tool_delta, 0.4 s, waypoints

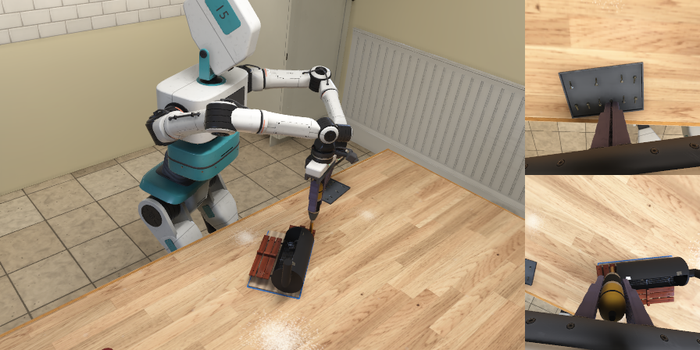R 218 903 1215, 0 100 -1, -48 -1 -88, 36. L 299 1077 1569, -14 98 11, -61 0 -79, 2. Base. Camera 1094, 3 55 83, 100 -6 0

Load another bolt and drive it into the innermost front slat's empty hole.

R500500505501500500490 L500500502500500500499 B500500500
